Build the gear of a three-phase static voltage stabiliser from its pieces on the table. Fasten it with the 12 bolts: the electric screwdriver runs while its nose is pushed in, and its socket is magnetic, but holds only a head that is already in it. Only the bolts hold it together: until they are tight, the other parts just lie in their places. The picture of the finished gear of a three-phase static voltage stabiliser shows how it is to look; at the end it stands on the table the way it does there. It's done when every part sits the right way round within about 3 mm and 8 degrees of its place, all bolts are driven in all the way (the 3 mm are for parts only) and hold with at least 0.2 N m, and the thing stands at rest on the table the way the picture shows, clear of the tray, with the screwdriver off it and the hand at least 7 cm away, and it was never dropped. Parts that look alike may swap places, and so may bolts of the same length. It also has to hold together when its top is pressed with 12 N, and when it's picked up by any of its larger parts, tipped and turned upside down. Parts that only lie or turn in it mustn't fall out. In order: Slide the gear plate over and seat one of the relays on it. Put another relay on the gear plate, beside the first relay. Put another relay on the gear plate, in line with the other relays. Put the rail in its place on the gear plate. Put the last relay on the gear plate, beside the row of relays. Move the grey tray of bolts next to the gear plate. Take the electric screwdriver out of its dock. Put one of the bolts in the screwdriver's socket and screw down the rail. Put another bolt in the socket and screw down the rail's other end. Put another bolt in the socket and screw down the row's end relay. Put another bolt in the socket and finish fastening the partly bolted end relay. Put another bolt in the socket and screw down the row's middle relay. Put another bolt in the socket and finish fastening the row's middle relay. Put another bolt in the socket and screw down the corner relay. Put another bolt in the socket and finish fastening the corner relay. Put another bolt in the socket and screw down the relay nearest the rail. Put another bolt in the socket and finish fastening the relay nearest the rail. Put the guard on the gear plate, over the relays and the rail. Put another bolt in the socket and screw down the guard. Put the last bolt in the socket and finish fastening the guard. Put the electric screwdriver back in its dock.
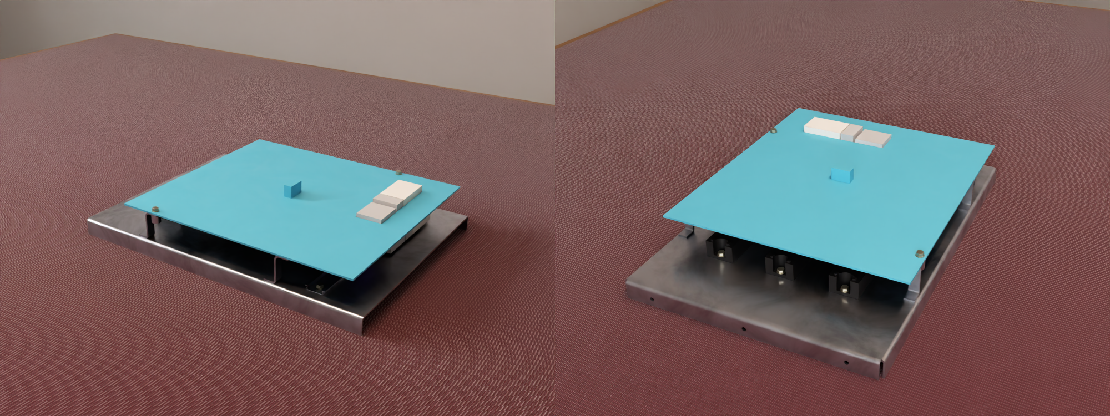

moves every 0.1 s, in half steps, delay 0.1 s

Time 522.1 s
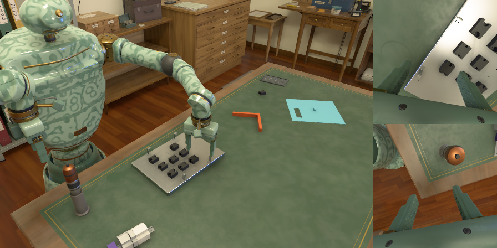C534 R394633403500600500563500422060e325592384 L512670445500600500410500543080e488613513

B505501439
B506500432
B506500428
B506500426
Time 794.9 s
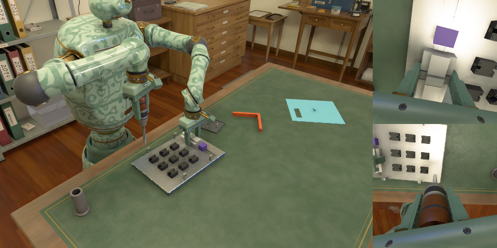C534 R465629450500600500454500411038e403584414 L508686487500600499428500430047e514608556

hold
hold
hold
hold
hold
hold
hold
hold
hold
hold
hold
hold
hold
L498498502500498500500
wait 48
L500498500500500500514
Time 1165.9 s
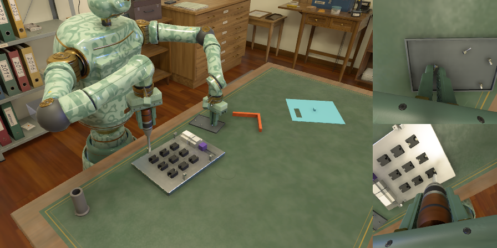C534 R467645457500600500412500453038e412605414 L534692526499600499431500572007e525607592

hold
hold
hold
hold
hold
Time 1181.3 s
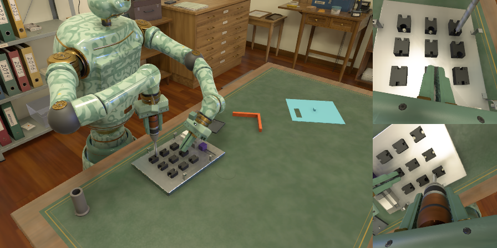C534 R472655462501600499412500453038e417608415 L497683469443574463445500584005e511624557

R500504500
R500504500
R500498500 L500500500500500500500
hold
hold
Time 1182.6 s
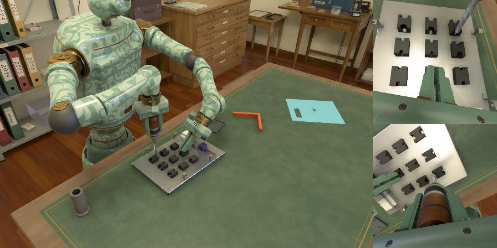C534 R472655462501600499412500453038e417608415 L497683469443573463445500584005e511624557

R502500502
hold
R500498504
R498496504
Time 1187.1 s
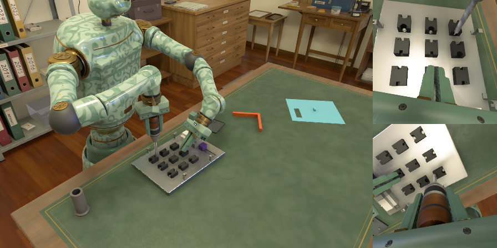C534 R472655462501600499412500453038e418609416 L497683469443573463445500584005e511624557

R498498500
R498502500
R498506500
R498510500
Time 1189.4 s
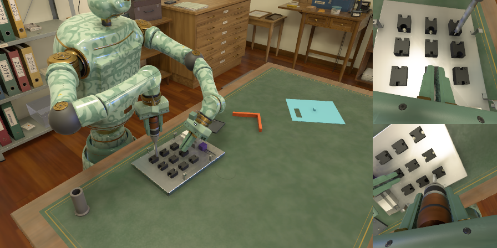C534 R472656462501600499412500453038e418609415 L497683469443573463445500584005e511624557

R494498500
R496498498
R498498498
R500498500
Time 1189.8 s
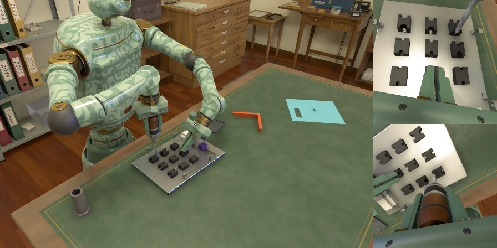C534 R472656462501600499412501453038e417609415 L497683469443573463445500584005e511624557

R502500502
R502504504
R500510502
R500512502
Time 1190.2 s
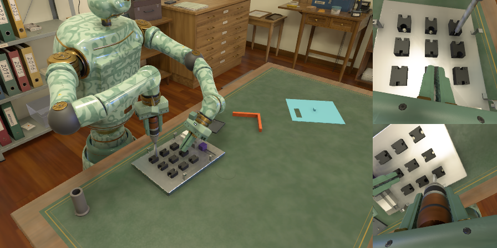C534 R472656462500600499412500453038e417609415 L497683469443573463445500584005e511624557

R500494500
hold
hold
hold
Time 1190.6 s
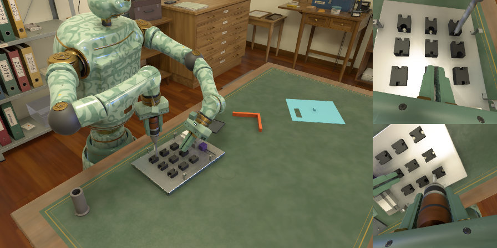C534 R472656462501600499412500453038e417609415 L497683469443573463445500584005e511624557

hold
hold
hold
hold
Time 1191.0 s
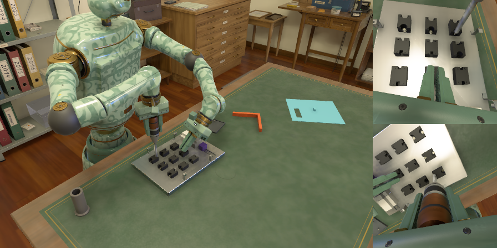C534 R472656462501600499412500453038e417609415 L497683469443573463445500584005e511624557

hold
hold
hold
hold
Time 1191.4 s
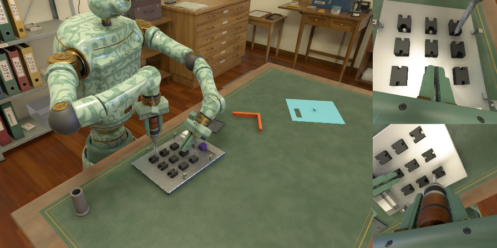C534 R472656462501600499412500453038e417609415 L497683469443573463445500584005e511624557

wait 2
R498494502
R498492502
R500494502
R502500502
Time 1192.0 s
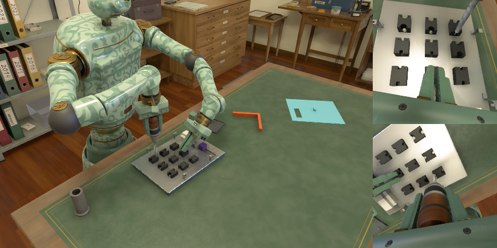C534 R472655462501600499412500453038e417609415 L497683469443573463445500584005e511624557

hold
R498498504
hold
R496498502
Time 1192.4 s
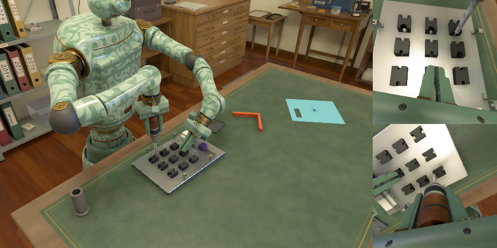C534 R472656463501600499412500453038e418609416 L497683469443573463445500584005e511624557

R496498500
R496498496
R498498496
R502498500
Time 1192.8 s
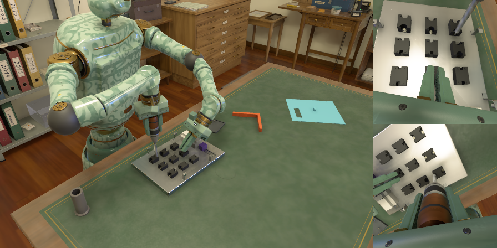C534 R472656462501600499412500453038e417609415 L497683469443573463445500584005e511624557

R504498504
hold
hold
R498496502
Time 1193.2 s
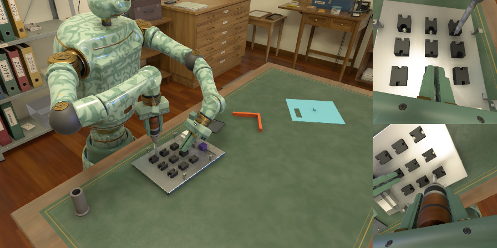C534 R472656462500600499412500453038e418609416 L497683469443573463445500584005e511624557

R498500500
R498504500
R498508500
R498508500
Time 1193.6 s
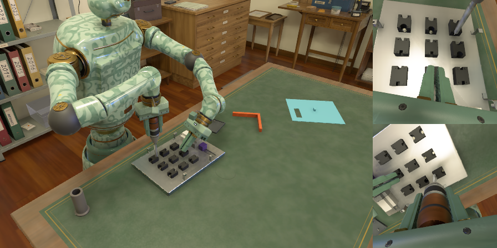C534 R472657462500600499412500453038e417609415 L497683469443573463445500584005e511624557

R500496500
hold
hold
hold
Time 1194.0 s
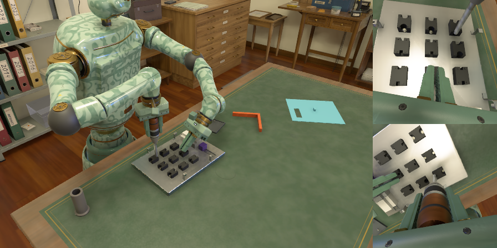C534 R472657462500600499412500453038e417609415 L497683469443573463445500584005e511624557

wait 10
R498498502
R498502500
R500506500
R500508500
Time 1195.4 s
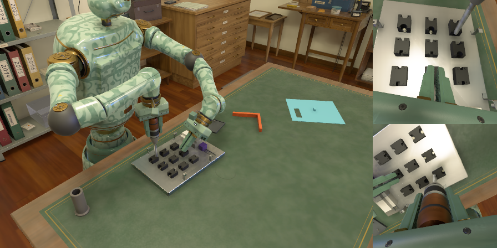C534 R472657462501600499412500453038e417610415 L497683469443573463445500584005e511624557

hold
hold
hold
hold
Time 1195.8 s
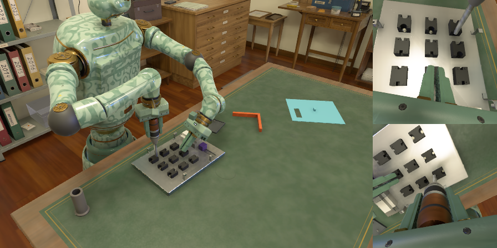C534 R472658462500600499412500453038e417610415 L497683469443573463445500584005e511624557

R500506500
hold
hold
hold
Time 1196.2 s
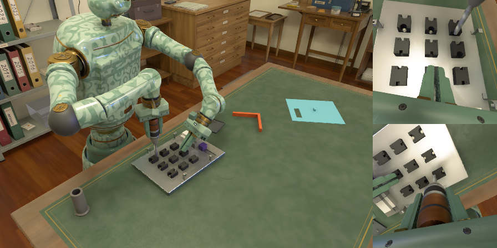C534 R472658462500600499412500453038e417610415 L497683469443573463445500584005e511624557

hold
R498506502
hold
hold
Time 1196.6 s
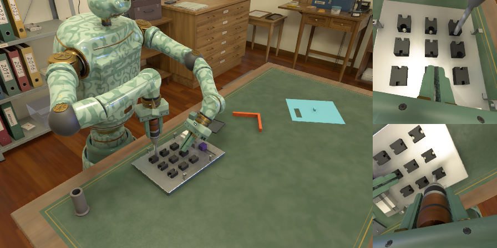C534 R472658462501600499412500453038e417610415 L497683469443573463445500584005e511624557

R500504500
hold
hold
hold
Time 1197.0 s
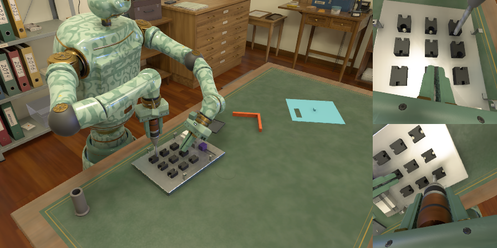C534 R472658462500600499412500453038e417610415 L497683469443573463445500584005e511624557

hold
hold
hold
R500506500 L500504500
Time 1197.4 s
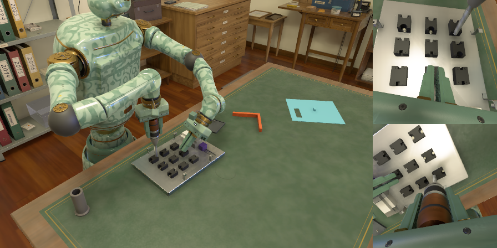C534 R472658462500600499412500453038e417610415 L497683469443573463445500584005e511624557

L500506500
L500508500
R500506500 L500510500
hold
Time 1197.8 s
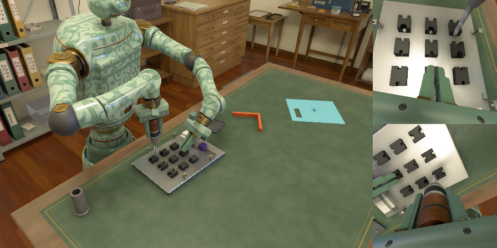C534 R472658462501600499412500453038e417610415 L497683469443573463445500584005e511625557

R500506500
R500506500
hold
R500506500
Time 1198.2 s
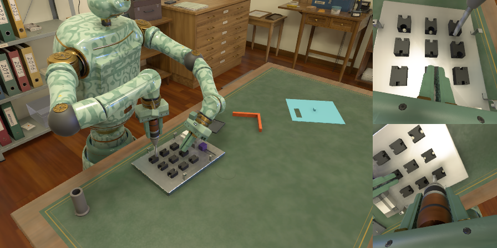C534 R472659462501600499412500453038e417610415 L497683469443573463445500584005e511625557

R500508500
hold
hold
hold
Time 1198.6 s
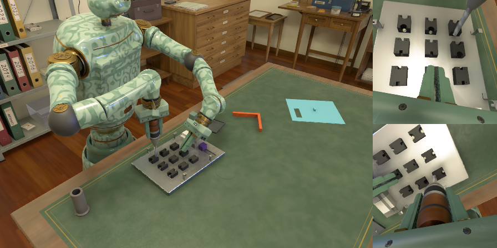C534 R472659462501600499412500453038e417610415 L497683469443573463445500584005e511625557

hold
hold
hold
R500508500
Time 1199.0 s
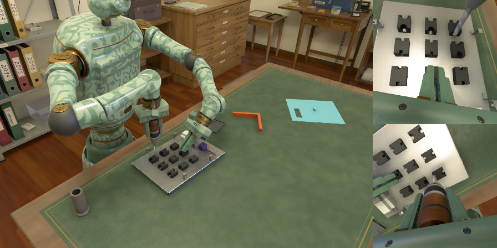C534 R472659462501600499412500453038e417611415 L497683469443573463445500584005e511625557

hold
hold
hold
hold
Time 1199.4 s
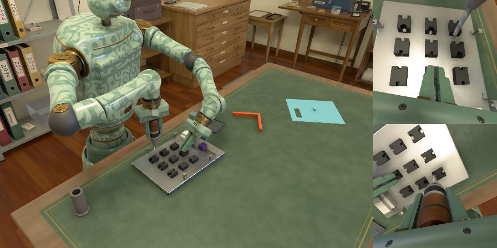C534 R472659462501600499412500453038e417611415 L497683469443573463445500584005e511625557

hold
Le496512502
hold
hold
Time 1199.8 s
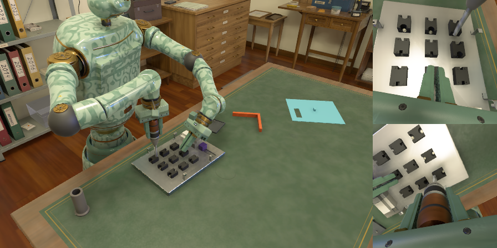C534 R472659462501600499412500453038e417611415 L497683469443573463445500584005e511626557

hold
R500506500
R500500500
R500490500
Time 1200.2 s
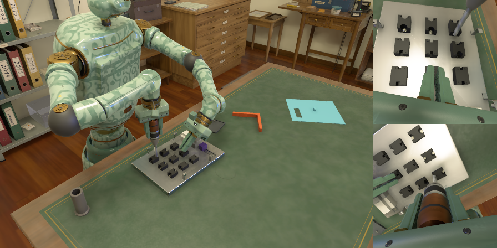C534 R472659462501600499412500453038e417610415 L497683469443573463445500584005e511626557

R500474500
R500456500
R500446498
R502448498 L500508502
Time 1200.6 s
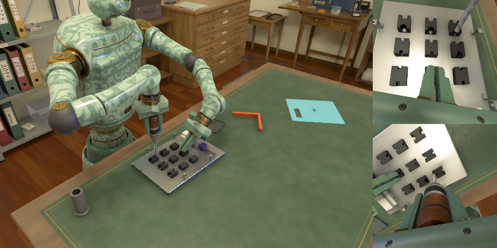C534 R472652462501600499412500453038e417606415 L497683469443573463445500584005e511626557

R502460498 L502500504
R502474500 L505488506
L513466511
R498494502 L519452518502500498504
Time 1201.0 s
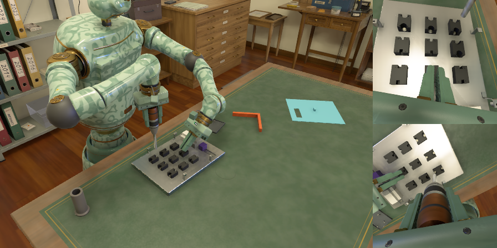C534 R472645461501600499412500453038e418603415 L498681470443573463445500584005e513624559

L525458540511496491504
L531474565517492483492
L531490585522490476500
L531504595526490474500
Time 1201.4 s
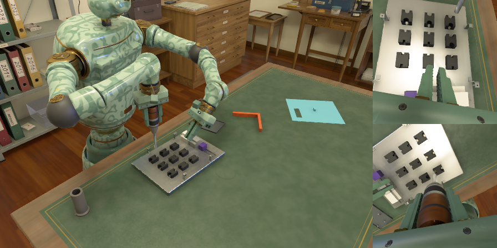C534 R472645462501600500412500453038e418603415 L505673480452582468441498581000e520614571

L530510599528490472500
L532510601528488472500
L532512603526488472500
L530516601526488470500
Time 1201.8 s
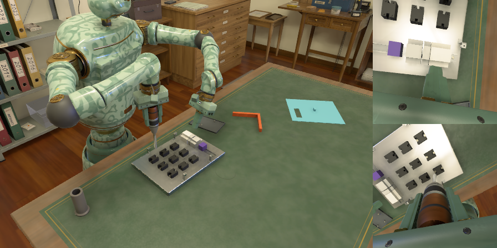C534 R472645462501600500412500453038e418603415 L512675502474595482434496575000e524604584

L531522595524488470500
L529528587522488472500
L519536564516492481500
L509540539511496489500
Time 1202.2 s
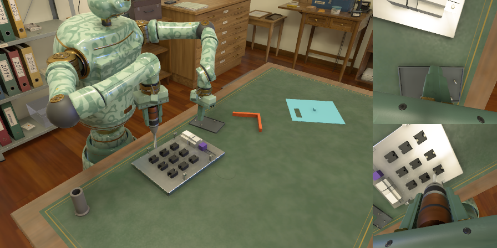C534 R472645462501600499412500453038e418603415 L519681521496600496427500568000e525599591

L503534516506498495500
L500522502
L498510500
hold
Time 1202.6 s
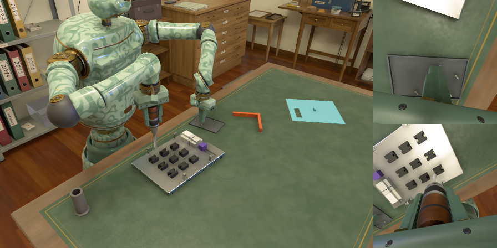C534 R472645462501600499412500453038e418603415 L520687524499600499426500567000e525602590

hold
hold
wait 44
L498502500
L498508500
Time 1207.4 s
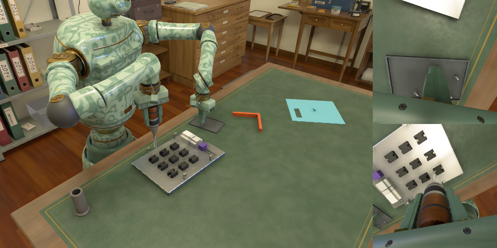C534 R472645462501600499412500453038e418603415 L519688524499600499426500567000e525602590

L498510500
L496508500
L498504500
hold
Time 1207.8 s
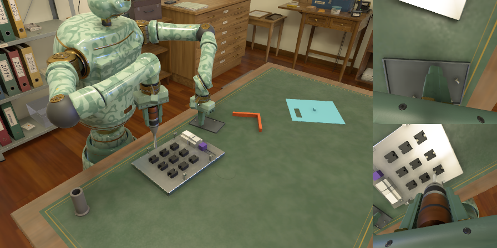C534 R472645462501600499412500453038e418603415 L519690524499600499426499567000e525603589

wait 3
L498500500
hold
L498502502
L500502502
hold
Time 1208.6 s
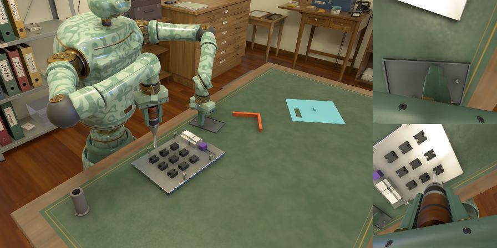C534 R472645462501600499412500453038e418603415 L519690524499600499426500567000e525603589

hold
L498504502
L500502504
L504502506
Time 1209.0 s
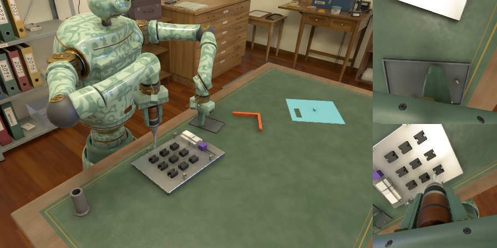C534 R472645462501600499412500453038e418603415 L519690524499600499426500567000e525603590

L507502509
L509502513
L511502515
L511502515
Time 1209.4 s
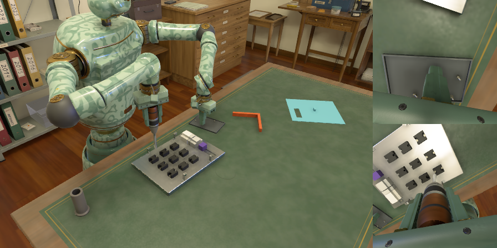C534 R472645462501600499412500453038e418603415 L521690526499600499426500567000e525603592

L511502515
L511502513
L509502511
L505502506
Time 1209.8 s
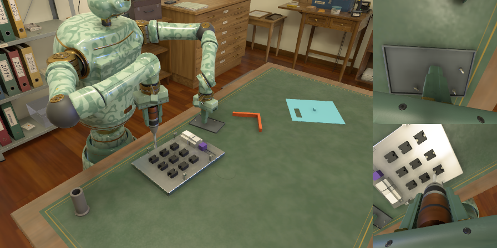C534 R472645462501600499412500453038e418603415 L523690529499600499426500567000e525603594

L502502504
hold
hold
hold
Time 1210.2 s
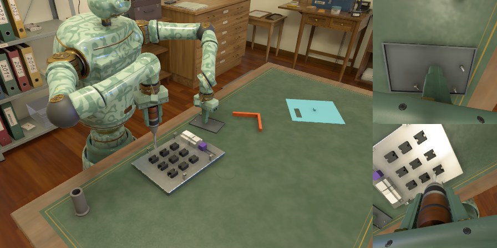C534 R472645462501600499412500453038e418603415 L524690529499600499426500567000e525603595

Le500510504
L500498500500500500514
L500490500500500500509
L498474500500500500523
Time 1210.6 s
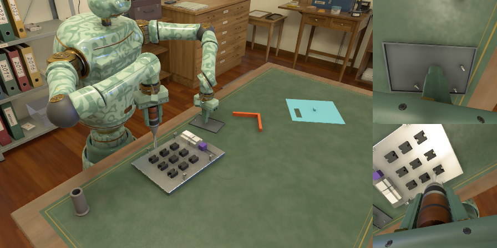C534 R472645462500600499412500453038e418603416 L524689529499600499426499567008e525603595

L500456500
L502452500500500500520
L500462500
L500474500
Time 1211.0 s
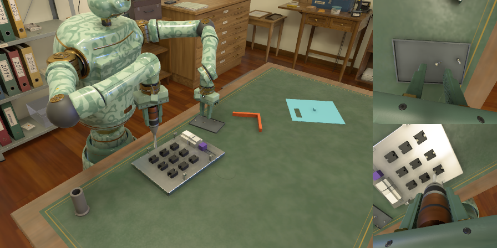C534 R472645462501600499412500453038e418603415 L524680529499600499426500567030e525598597

hold
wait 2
L498498500
hold
hold
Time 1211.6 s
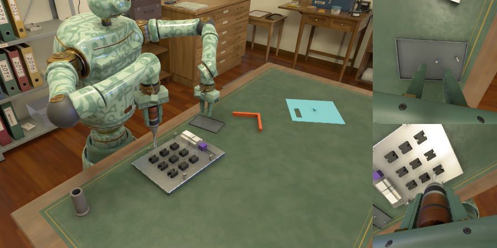C534 R472645462501600499412500453038e418603415 L524679529499600500426499567030e525597597

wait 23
L498494500
L498484500
L498470500500498500500
L498456502500494500500
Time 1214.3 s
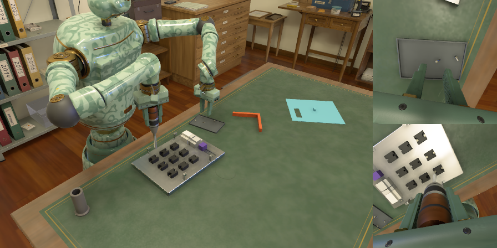C534 R472645462500600499412500453038e418603415 L524675529499600500425499567030e525595597

L498456502500482500493
L498470500500460500500
L498484500500444500492
L496496504500436500500
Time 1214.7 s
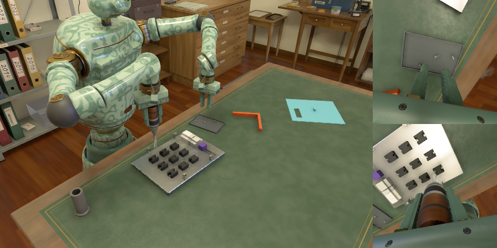C534 R472645462501600499412500453038e418603416 L524668529499600499410499543015e524592599

L494502504500432498495
L494504504500430500500
L494506502500428500500
L494508504500428500500
